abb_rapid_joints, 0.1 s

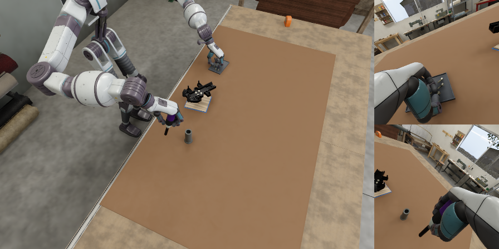R joints 68 73 -39 88 89 -65 -17, 719 -559 1093, 1 0 -100, 91 42 1, 25, tips 22 37 152, 33 82 154, 9 83 153. L joints 47 53 -54 106 30 -52 58, 662 238 763, -1 -19 -98, -100 -3 2, 0, tips 24 -44 133, 27 -73 136, 8 -55 93. Torso joints 511. Base. Camera 1094 -1167 2033, -25 54 -80, 91 42 0
T_ROB_R: MoveAbsJ [67.9,73.0,-38.8,88.4,89.0,-65.2,-17.2], vmax, fine, tool0;
T_ROB_R: g_MoveTo 25.1;
T_ROB_R: Set_thumb [21.7,37.2,151.9];
T_ROB_R: Set_index [33.3,82.4,153.5];
T_ROB_R: Set_middle [9.1,83.0,153.3];
T_ROB_L: MoveAbsJ [47.3,52.9,-54.0,105.6,30.4,-51.7,58.4], vmax, fine, tool0;
T_ROB_L: g_MoveTo 0.0;
T_ROB_L: Set_thumb [24.5,-43.9,132.9];
T_ROB_L: Set_index [27.3,-72.6,135.5];
T_ROB_L: Set_middle [8.0,-54.7,92.8];
Set_torso [510.9];
Set_base [0.0,0.0,0.0];

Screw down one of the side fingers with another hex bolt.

T_ROB_R: MoveAbsJ [68.0,72.9,-38.8,88.4,88.9,-65.3,-17.2], vmax, fine, tool0;
T_ROB_R: g_MoveTo 9.9;
T_ROB_R: Set_thumb [23.1,59.8,144.4];
T_ROB_R: Set_index [32.2,72.5,150.7];
T_ROB_R: Set_middle [8.4,70.4,148.4];
T_ROB_L: MoveAbsJ [47.4,52.6,-54.1,105.1,30.3,-51.5,58.2], vmax, fine, tool0;
T_ROB_L: Set_thumb [24.3,-43.0,133.4];
T_ROB_L: Set_index [27.3,-72.7,135.6];
T_ROB_L: Set_middle [8.0,-54.7,93.0];
